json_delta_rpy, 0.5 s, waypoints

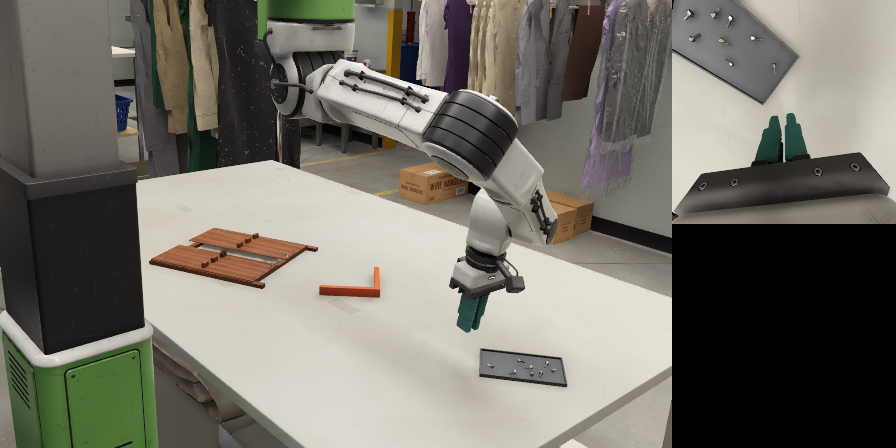R 545 -203 68, 0 16 -99, -100 6 1, 10. Base. Camera -409 -952 644, 61 72 -32, 77 -64 3

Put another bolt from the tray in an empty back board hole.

{"arm": {"position": {"x": 1.3, "y": -38.7, "z": -10.4}, "rotation": {"roll": 2.8, "pitch": -0.6, "yaw": -8.8}}, "base": {"forward": 0.2, "left": 0.0, "turn_left": 0.0}}
